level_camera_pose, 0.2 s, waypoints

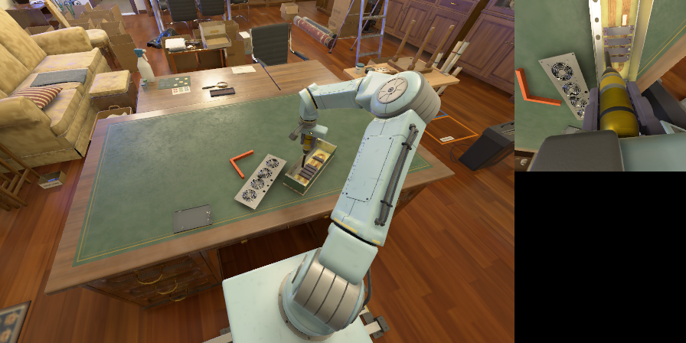R 193 578 651, 2 100 -2, 87 -3 -49, 32. Base. Camera 1526, 0 76 65, 100 0 0
R548644413502600498587497451032 B500500500

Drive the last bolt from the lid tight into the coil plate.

R549646413502600498587497451000
